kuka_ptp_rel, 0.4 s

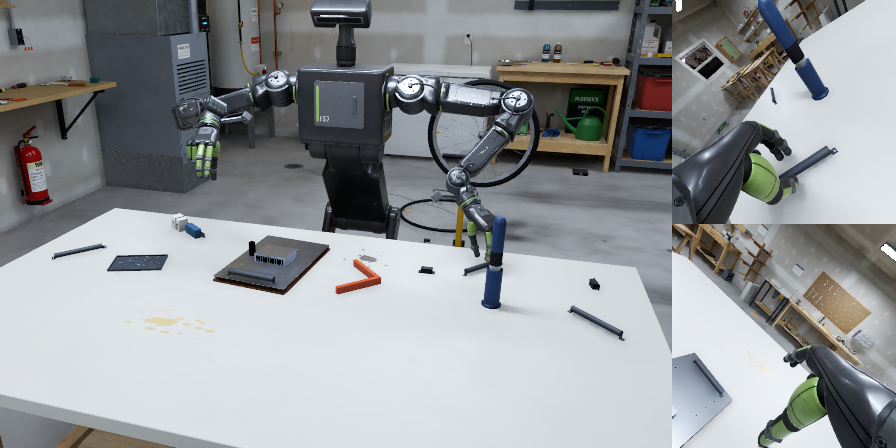R joints 51 65 -47 121 46 -57 40, 523 -240 1024, 33 9 -94, 91 24 34, 96, tips 15 -12 123, 23 106 124, 6 106 125, -10 40 66, -21 39 60. L joints 39 89 -86 121 7 -66 121, 334 489 805, 11 13 -99, -65 -74 -17, 30, tips 15 -24 124, 23 -69 126, 6 -69 125, -10 -40 66, -21 -39 60. Torso joints 431. Base. Camera 1894 521 1476, -89 -26 -36, -28 96 0

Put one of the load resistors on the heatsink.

L: PTP_REL {A1 -1.53, A2 -2.40, A3 -0.89, A4 -3.74, A5 -2.21, A6 1.53, A7 2.06}
L: GRIP(29.8)
